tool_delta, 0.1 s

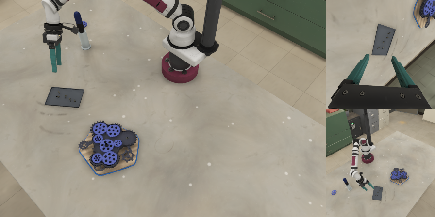R -438 899 834, -10 89 -44, 7 -44 -90, 67. Camera 1024, 0 82 57, 100 0 0

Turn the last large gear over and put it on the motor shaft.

R469463473493486528500
